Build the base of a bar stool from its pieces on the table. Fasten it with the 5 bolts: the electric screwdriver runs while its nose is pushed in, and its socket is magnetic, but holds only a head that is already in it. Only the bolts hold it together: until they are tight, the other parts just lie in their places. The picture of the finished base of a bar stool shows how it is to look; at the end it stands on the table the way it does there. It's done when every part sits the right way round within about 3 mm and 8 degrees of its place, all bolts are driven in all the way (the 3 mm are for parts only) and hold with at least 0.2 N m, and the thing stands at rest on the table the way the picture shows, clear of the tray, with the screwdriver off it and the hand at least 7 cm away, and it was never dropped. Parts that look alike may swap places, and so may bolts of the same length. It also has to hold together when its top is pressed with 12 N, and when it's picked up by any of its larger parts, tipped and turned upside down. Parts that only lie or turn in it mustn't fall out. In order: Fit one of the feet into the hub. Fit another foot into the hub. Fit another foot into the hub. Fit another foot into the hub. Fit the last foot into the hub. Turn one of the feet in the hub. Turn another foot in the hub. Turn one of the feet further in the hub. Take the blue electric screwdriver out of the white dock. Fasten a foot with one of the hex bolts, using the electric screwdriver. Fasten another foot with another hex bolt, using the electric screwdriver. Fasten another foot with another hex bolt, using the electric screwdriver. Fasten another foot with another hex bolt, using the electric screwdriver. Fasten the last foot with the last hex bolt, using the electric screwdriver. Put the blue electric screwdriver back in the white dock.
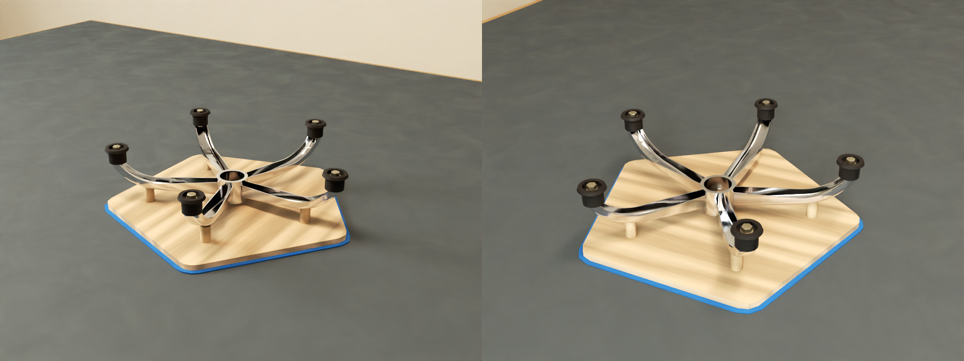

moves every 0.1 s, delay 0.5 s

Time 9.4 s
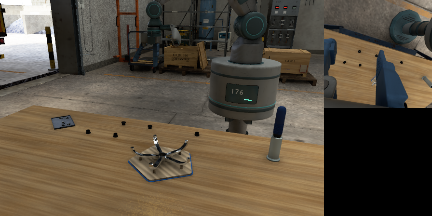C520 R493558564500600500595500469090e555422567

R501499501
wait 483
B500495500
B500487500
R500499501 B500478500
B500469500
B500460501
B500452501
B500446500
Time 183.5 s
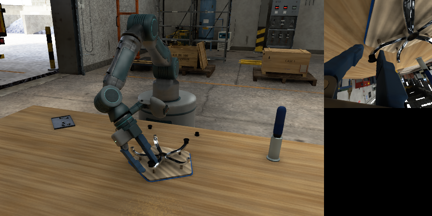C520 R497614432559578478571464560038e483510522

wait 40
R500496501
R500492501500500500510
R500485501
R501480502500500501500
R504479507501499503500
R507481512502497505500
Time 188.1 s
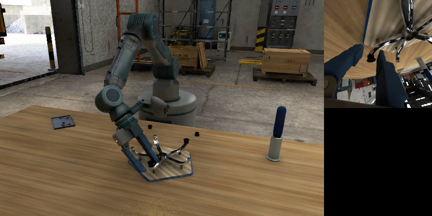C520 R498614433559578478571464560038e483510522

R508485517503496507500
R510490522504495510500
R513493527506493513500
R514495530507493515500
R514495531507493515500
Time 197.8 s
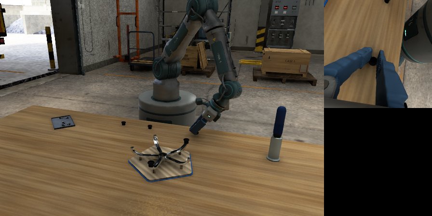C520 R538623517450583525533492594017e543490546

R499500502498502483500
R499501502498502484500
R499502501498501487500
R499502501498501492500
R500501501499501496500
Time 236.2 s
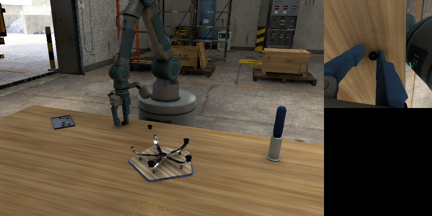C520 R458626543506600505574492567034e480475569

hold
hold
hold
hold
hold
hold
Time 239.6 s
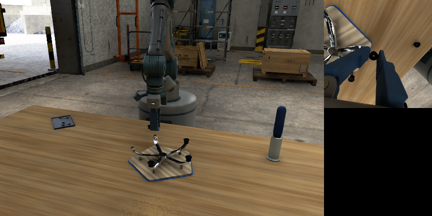C520 R498607488501599511510488599021e504479551

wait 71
R499500501
R497501500499500500500
R494503500498500499500
R492504501496500499500
R492505501496500500500
R493506500496500500500
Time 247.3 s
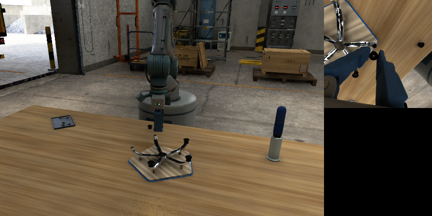C520 R500606484501599511506489599021e505480550

R495506500
R498504501
R500501501
R500500501
hold
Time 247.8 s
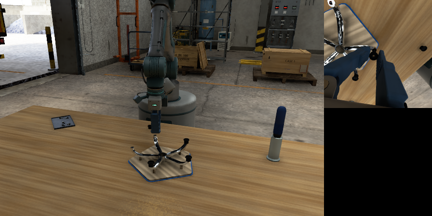C520 R497608484502600506506494600021e503480550

hold
hold
hold
hold
hold
hold
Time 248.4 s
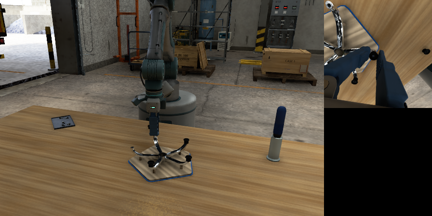C520 R496611484502600505505495600021e503480549

R500499501
R500501502
R501502502
R501502501
R500502501
R499502501
R499503501
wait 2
R500503501
hold
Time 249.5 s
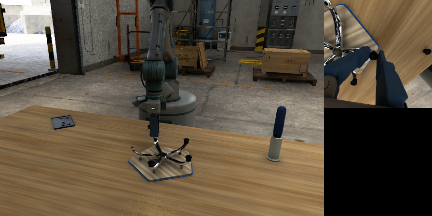C520 R496612484502600505505495600021e503481549

R500500501
R500500501
R500501501
R500501501501500500500
R500502501
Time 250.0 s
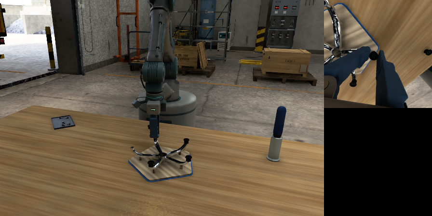C520 R496613484502600505505495600021e503481548

R500502501502500500500
hold
R500503502502500500500
hold
hold
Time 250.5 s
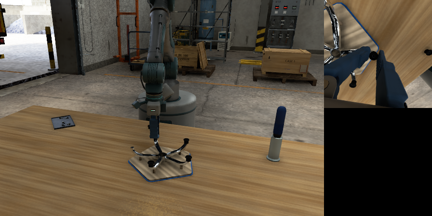C520 R496614484502600505505494600021e503481547

R500503502501500500500
hold
hold
hold
hold
hold
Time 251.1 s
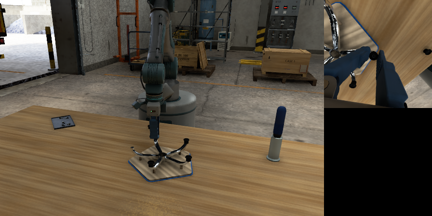C520 R496614484502600507506493600021e503482546

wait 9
R500502502
R500500502
R500499502501499500517
hold
hold
hold
R500498501
hold
hold
hold
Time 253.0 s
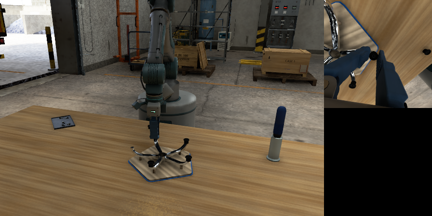C520 R496614484501600508505492600021e503482546

R500499502
hold
R500498503
hold
hold
hold
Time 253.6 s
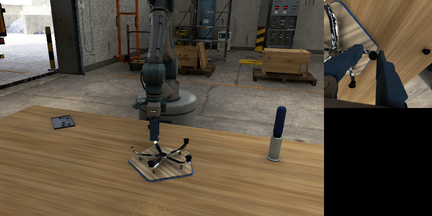C520 R496614484501600509505491600038e503482546

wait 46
R500498501
R500495502
R500489502
R499478501
R498469500
R499469500
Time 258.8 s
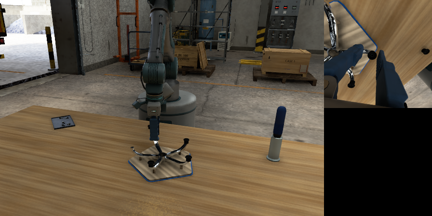C520 R496613485501600509505491600038e503482547

R500477501
R500488501
hold
hold
R500499501
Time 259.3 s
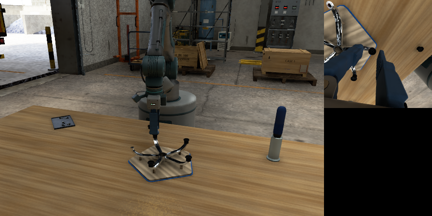C520 R496605485501600508505492600038e503479552

hold
B498500500
B488500500
B473500500
B458500500
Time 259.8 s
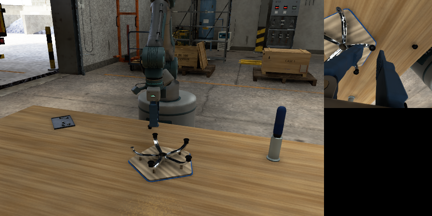C520 R496599485501600509505491599038e503477555

B450501500
B450501500
B456500500
B469500500
B485500500
hold
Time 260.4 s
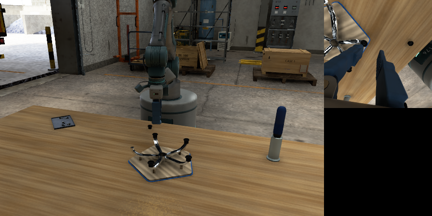C520 R499599495501600509505491599038e507477565

hold
hold
hold
hold
hold
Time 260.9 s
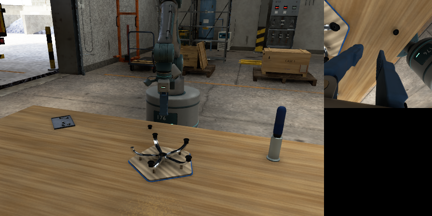C520 R506599514501600508505492600038e513477583

hold
hold
hold
hold
hold
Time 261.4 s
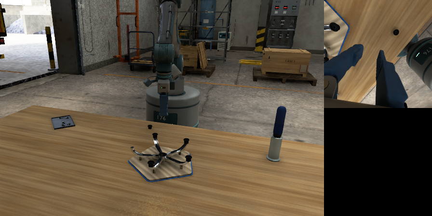C520 R505599513501600509505491600038e513477583

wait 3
R500499501500500500510
R498502504
R495506508
R488512514
R483519521
R479525528499500501500
R478527531
R478525529
R479523524
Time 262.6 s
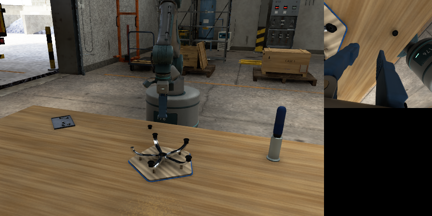C520 R504601515501600509505491600048e512477583

R485517518
R491510512
hold
R499500502
hold
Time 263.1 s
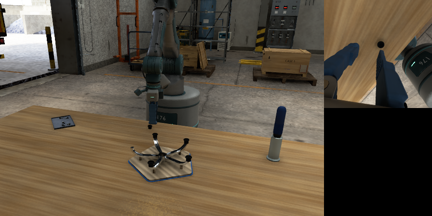C520 R493615530501600508505492600048e507477584

hold
hold
hold
hold
hold
hold
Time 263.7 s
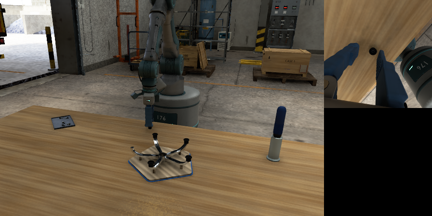C520 R489620534501600508505492600048e504478582

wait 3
R500499501500501500486
R500500501
R501501500
R501505500
R501509501
R501511501
R500511500
R500509500
R500505501
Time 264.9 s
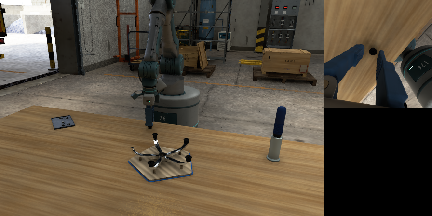C520 R489620533501600508506492599035e504478582

R500502501499500501500
hold
hold
hold
hold
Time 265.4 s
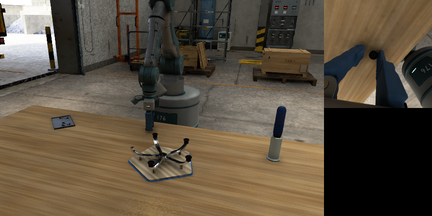C520 R489626533501600508506492599034e503481578

R500500501500500500466
hold
hold
hold
hold
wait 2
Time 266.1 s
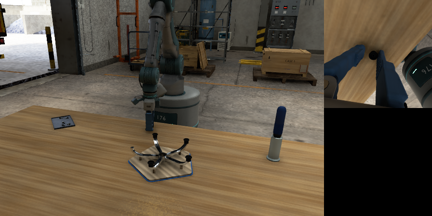C520 R489626533500600508506492600031e503481577

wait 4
R500499500
R500496499500499500500
R500492497
R499488491500497500500
R497486482500494500500
R495487472501491500500
R494489463501489500500
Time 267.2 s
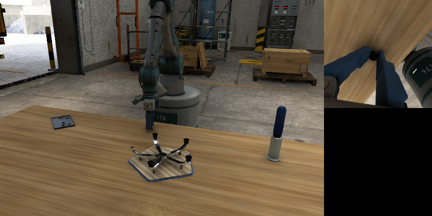C520 R489626533500600508505492600020e503481577

R494490456501487500500
R493489452500485500500
R493488451500485500500
R493488452500485500500
R493489452500486500500
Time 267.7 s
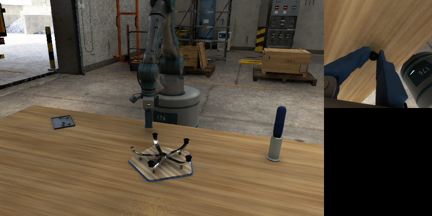C520 R488620523499600509495491599020e503482577

R493490452500486500500
R493489453500485500500
R492489454500485500500
R492489454500486500500
R492490456500487500500
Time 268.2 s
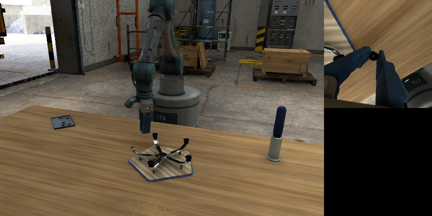C520 R483614494497599511465488593020e502493562

R494490463499489500500
R495491472499491500500
R496493483499494500500
R497496491500496500500
R498498497
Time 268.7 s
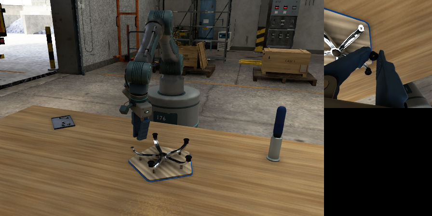C520 R480609471495599512444487582020e501506551

hold
hold
hold
hold
hold
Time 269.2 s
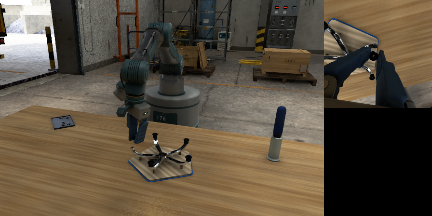C520 R477606460494599512433487573020e500518543

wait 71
R499499501
R498500500501500501500
R496501500503500503500
R495503500506500506500
R494504499508500507500
R495506499507500506500
R497505500505500505500
R499503502
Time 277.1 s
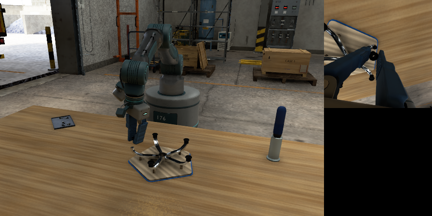C520 R476607459492599513434485573020e500520542

R500502502
hold
hold
hold
hold
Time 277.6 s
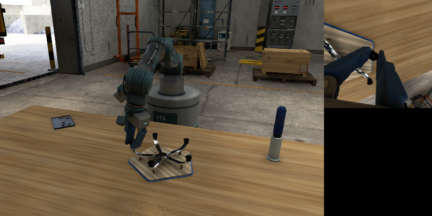C520 R474610458483596524436471571020e501533536

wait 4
R500499502
R500501502
R499502502
R499502502
R500502502
R501502502
R500501502
R500501502
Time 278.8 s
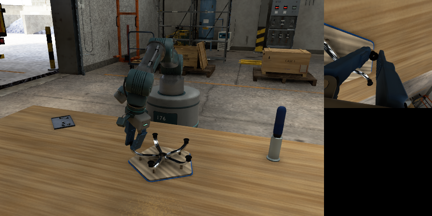C520 R474611458482596524436471571020e502534536

R500501502
R500502502
R500502502
R500501502
R500501502
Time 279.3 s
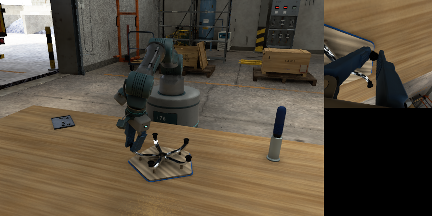C520 R474612459482596524436470571020e501534536

R500502502
R500503502500500501500
R500503502501500502500
R500503502501500502500
hold
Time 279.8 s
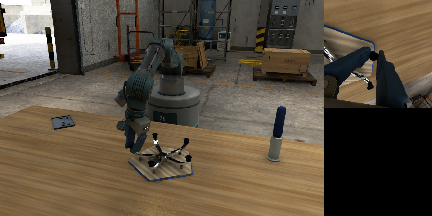C520 R474614459482596524436471571020e501535536

R500504502500500502500
hold
R500503502501499502500
hold
hold
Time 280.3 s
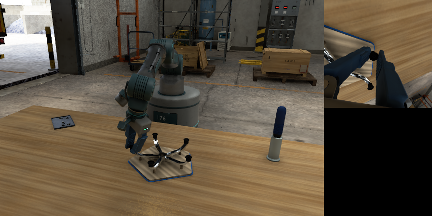C520 R474614459480595524437469571020e502535535

R500504502500500500500
hold
hold
hold
hold
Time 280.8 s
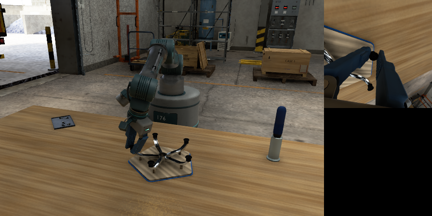C520 R474614459478594524437467570020e503535535

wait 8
R500503502
R500502502
R501499502500500500518
hold
hold
hold
hold
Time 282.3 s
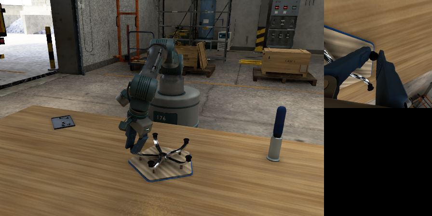C520 R474614459478594524437467570020e503535535

hold
hold
hold
hold
hold
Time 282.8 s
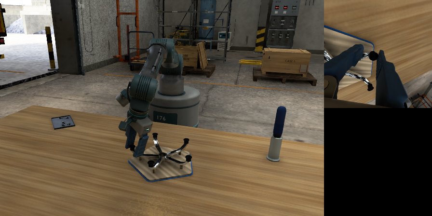C520 R474614459478594524437467570038e503535535

hold
hold
hold
hold
hold
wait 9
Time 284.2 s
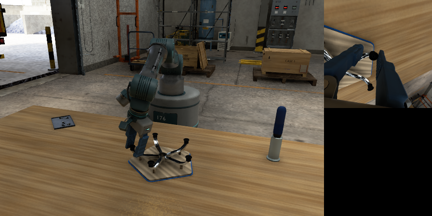C520 R474614459478594524437467570038e503535535

hold
hold
hold
hold
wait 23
R500498502
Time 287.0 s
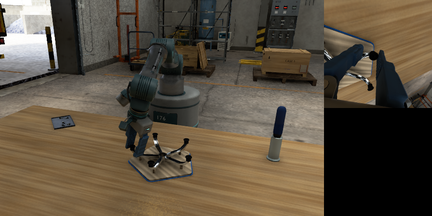C520 R474614459478594524437467570038e503535535

hold
R499498503
R498498504
hold
hold
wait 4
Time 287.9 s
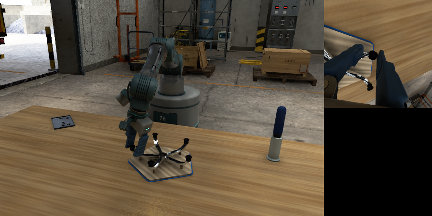C520 R474614459478594524437467570038e503533536

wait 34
R500496501
R500493502500500500504
R500489502
R500484503
R502482506499500499500
R507484511497500498500
R513490519495500496500
R519496527493500494500
